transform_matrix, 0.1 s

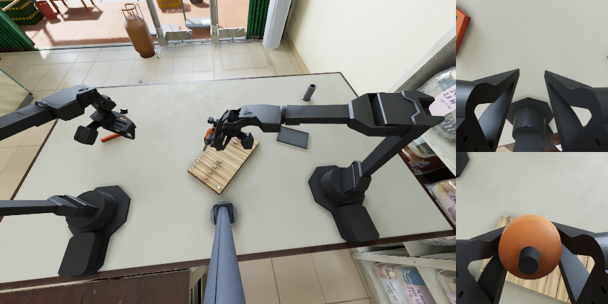R 261 28 155, 24 57 -79, 92 -38 0, 38. L 302 342 149, 1 0 -100, -48 -88 -1, 34. Head -6 60. Camera -94 -7 652, 50 -5 -87, -10 -100 0
right matrix: 0.300 0.924 0.238 0.261 0.729 -0.383 0.567 0.028 0.615 0.003 -0.788 0.155; gripper: 0.038
left matrix: 0.875 -0.483 0.010 0.302 -0.483 -0.875 0.003 0.342 0.008 -0.007 -1.000 0.149; gripper: 0.034
head: -0.099 1.047

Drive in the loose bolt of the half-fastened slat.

right matrix: 0.306 0.927 0.215 0.258 0.763 -0.374 0.527 0.037 0.569 0.003 -0.822 0.156; gripper: 0.033
left matrix: 0.874 -0.485 0.010 0.302 -0.485 -0.874 0.003 0.342 0.007 -0.007 -1.000 0.149; gripper: 0.033
